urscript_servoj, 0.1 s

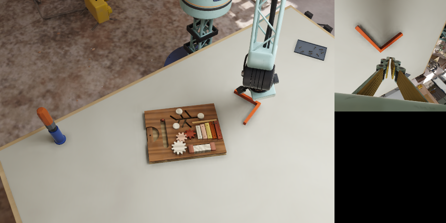R joints 28 64 97 27 52 64, 661 -199 107, -22 52 -82, -85 31 43, 6. Torso joints 295. Base. Camera 1098 -937 1103, -47 29 -83, 54 84 -1
servoj([0.4891, 1.1084, 1.6880, 0.4680, 0.9046, 1.1231])
rq_move(247)
set_torso([0.295])
set_base([0.000, 0.000, 0.0000])

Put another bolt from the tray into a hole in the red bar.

servoj([0.4475, 1.0744, 1.6887, 0.2852, 0.8060, 1.3024])
rq_move(254)
set_base([0.000, 0.000, 0.0001])
